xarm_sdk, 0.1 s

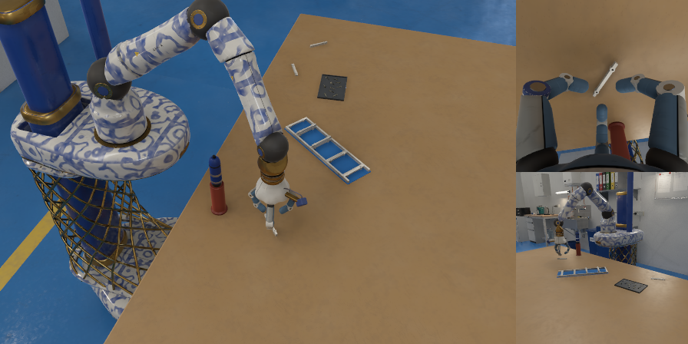R 531 -68 40, 0 0 -100, -74 -67 0, 43, tips 0 -29 132, 26 15 132, -25 15 133. Base. Camera 785 -878 1056, -24 67 -71, 94 33 -1
arm.set_servo_cartesian([530.5, -68.2, 39.9, -179.9, -0.2, -47.6])
arm.set_gripper_position(258)
arm.move_thumb(0.0, -29.4, 132.4)
arm.move_index(25.7, 14.9, 132.4)
arm.move_middle(-25.5, 14.6, 132.6)
base.move(0.0, 0.0, 0.0)

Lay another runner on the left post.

arm.set_servo_cartesian([530.7, -68.0, 39.5, -180.0, -0.1, -47.6])
arm.set_gripper_position(247)
arm.move_thumb(0.0, -27.5, 132.4)
arm.move_index(24.7, 14.9, 132.4)
arm.move_middle(-24.5, 14.6, 132.6)
